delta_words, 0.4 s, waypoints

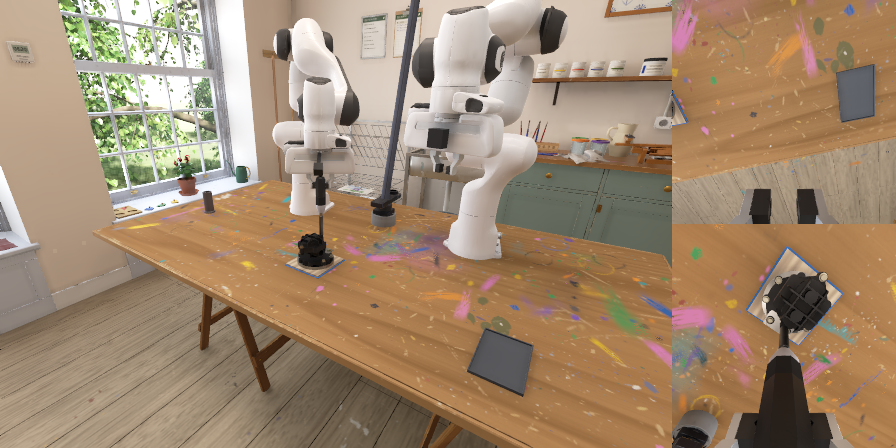R -45 246 928, 0 100 1, -100 0 1, 30. L 229 142 674, 0 100 0, 66 0 -75, 16. Camera 1252, 0 37 93, 100 0 0

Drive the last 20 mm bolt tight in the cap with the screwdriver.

R down 5 away 1 tipaway 0 close 30 L right 0
